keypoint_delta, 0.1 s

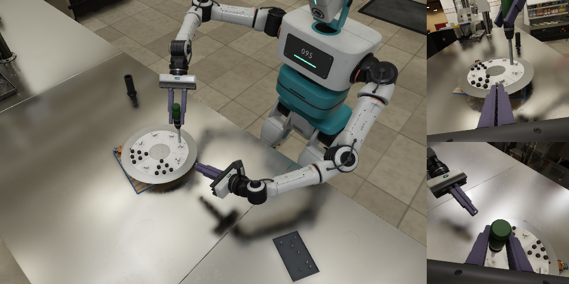R -123 799 788, -4 71 -70, -100 0 6, 30. L -39 914 664, -72 33 61, 65 0 76, 2. Base. Camera 1025, 1 76 65, 100 -1 0

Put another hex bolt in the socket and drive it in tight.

R530475462450500501510500503 L500500500498500496503500503 B500500500
